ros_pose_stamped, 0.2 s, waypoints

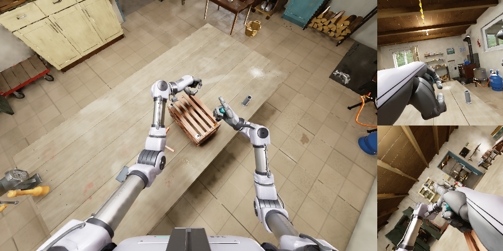R 478 -98 350, -14 98 12, 99 12 11, 0, tips 67 94 80, 21 32 66, 5 30 60, -10 27 56, -27 38 70. L 650 -55 292, 4 -71 -70, -67 50 -54, 1, tips 16 -35 109, 22 -59 110, 5 -44 74, -11 -40 66, -27 -37 60. Base. Head 0 69. Camera 216 0 869, 36 0 -93, 0 -100 0
right_pose: {position: {x: 0.4782, y: -0.0983, z: 0.3498}, orientation: {x: -0.407, y: -0.523, z: -0.522, w: 0.536}}
right_gripper: {position: 0.0000}
right_thumb: {thumb_x: 0.0674, thumb_y: 0.0943, thumb_z: 0.0798}
right_index: {index_x: 0.0207, index_y: 0.0323, index_z: 0.0658}
right_middle: {middle_x: 0.0050, middle_y: 0.0295, middle_z: 0.0600}
right_ring: {ring_x: -0.0104, ring_y: 0.0273, ring_z: 0.0560}
right_little: {little_x: -0.0270, little_y: 0.0381, little_z: 0.0696}
left_pose: {position: {x: 0.6504, y: -0.0554, z: 0.2921}, orientation: {x: 0.341, y: -0.857, z: 0.366, w: 0.124}}
left_gripper: {position: 0.0013}
left_thumb: {thumb_x: 0.0157, thumb_y: -0.0347, thumb_z: 0.1086}
left_index: {index_x: 0.0219, index_y: -0.0585, index_z: 0.1095}
left_middle: {middle_x: 0.0050, middle_y: -0.0435, middle_z: 0.0740}
left_ring: {ring_x: -0.0113, ring_y: -0.0401, ring_z: 0.0662}
left_little: {little_x: -0.0270, little_y: -0.0373, little_z: 0.0596}
base: {forward: 0.0000, left: 0.0000, turn_left: 0.000}
head: {pan: -0.001, tilt: 1.202}

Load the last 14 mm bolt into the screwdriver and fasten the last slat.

right_pose: {position: {x: 0.4781, y: -0.0973, z: 0.3424}, orientation: {x: -0.403, y: -0.525, z: -0.524, w: 0.536}}
right_gripper: {position: 0.0004}
right_thumb: {thumb_x: 0.0642, thumb_y: 0.0951, thumb_z: 0.0796}
right_index: {index_x: 0.0206, index_y: 0.0340, index_z: 0.0640}
right_middle: {middle_x: 0.0050, middle_y: 0.0332, middle_z: 0.0592}
right_ring: {ring_x: -0.0104, ring_y: 0.0295, ring_z: 0.0522}
right_little: {little_x: -0.0270, little_y: 0.0386, little_z: 0.0665}
left_pose: {position: {x: 0.6505, y: -0.0555, z: 0.2922}, orientation: {x: 0.341, y: -0.857, z: 0.366, w: 0.124}}
left_gripper: {position: 0.0000}
left_thumb: {thumb_x: 0.0158, thumb_y: -0.0348, thumb_z: 0.1086}
left_index: {index_x: 0.0221, index_y: -0.0579, index_z: 0.1095}
left_middle: {middle_x: 0.0050, middle_y: -0.0435, middle_z: 0.0741}
left_ring: {ring_x: -0.0115, ring_y: -0.0399, ring_z: 0.0660}
left_little: {little_x: -0.0273, little_y: -0.0374, little_z: 0.0592}
base: {forward: 0.0002, left: -0.0003, turn_left: 0.000}
